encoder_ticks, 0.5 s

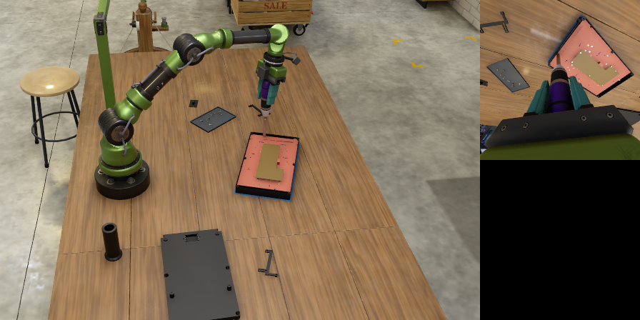R joints -19 45 4 54 -41 111 136, 482 173 941, -15 -9 -98, 50 -86 1, 39. Camera 143 -1389 1902, 13 78 -61, 99 -14 3
1834,2560,2090,2659,1586,3313,3591,39

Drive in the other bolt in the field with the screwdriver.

1834,2562,2088,2644,1580,3333,3579,1
